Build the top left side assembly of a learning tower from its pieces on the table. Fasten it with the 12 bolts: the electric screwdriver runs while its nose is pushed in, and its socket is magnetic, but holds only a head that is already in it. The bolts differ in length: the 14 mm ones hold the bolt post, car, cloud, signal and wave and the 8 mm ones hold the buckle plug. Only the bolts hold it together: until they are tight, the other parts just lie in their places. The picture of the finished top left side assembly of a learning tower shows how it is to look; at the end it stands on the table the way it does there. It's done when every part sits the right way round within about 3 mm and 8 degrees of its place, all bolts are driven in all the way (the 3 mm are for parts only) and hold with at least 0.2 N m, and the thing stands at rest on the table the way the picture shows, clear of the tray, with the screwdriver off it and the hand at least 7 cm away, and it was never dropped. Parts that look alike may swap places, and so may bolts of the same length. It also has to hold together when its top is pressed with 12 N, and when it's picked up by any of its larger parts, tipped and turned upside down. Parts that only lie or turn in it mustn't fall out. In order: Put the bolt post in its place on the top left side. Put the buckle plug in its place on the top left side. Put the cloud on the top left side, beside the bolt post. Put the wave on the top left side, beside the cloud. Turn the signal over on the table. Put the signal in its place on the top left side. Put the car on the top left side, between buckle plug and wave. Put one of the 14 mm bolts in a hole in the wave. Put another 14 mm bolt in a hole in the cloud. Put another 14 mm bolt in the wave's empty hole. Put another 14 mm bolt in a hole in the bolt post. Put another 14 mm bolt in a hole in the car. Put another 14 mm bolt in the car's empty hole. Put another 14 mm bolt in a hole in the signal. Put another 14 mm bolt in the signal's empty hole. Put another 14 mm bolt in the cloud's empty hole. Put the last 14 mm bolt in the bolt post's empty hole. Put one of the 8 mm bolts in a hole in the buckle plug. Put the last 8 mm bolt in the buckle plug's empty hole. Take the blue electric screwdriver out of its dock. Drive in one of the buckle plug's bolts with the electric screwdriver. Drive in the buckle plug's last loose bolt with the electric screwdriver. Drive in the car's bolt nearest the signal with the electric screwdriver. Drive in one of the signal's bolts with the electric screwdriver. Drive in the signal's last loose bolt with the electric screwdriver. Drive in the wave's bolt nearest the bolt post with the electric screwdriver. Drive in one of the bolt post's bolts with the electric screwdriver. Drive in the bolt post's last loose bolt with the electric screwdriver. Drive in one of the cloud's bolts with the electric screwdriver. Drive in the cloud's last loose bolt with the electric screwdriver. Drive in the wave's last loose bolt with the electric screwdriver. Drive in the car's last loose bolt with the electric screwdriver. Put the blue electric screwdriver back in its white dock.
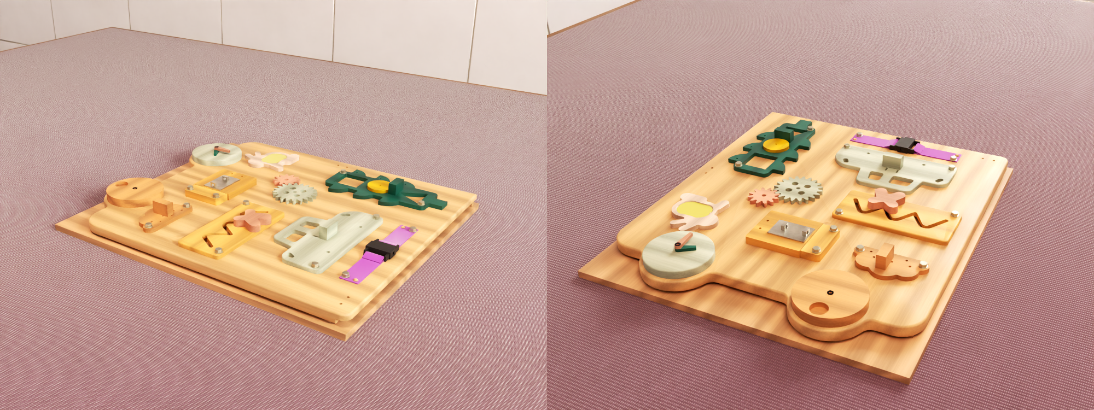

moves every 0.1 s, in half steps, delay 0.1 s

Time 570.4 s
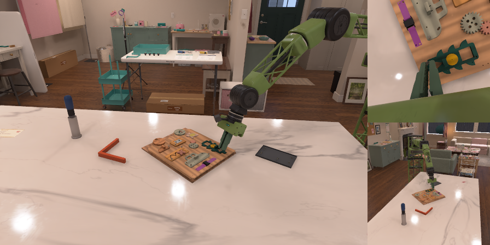C527 R540644461466591477443499582006e649522515

R500508500
hold
R500504500
R500504500
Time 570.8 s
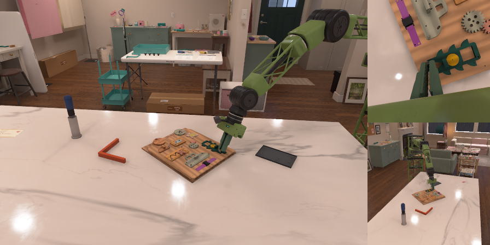C527 R540645461466591477443499582006e649523515

R500506500
R500504500
R500504500
R500504500
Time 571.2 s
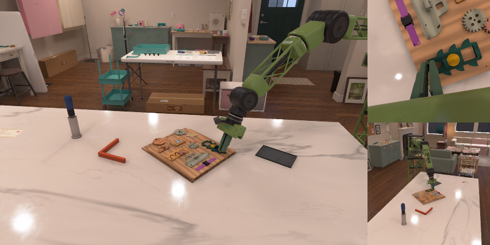C527 R540646461466591477443499582006e649524515

hold
R500506500
hold
hold
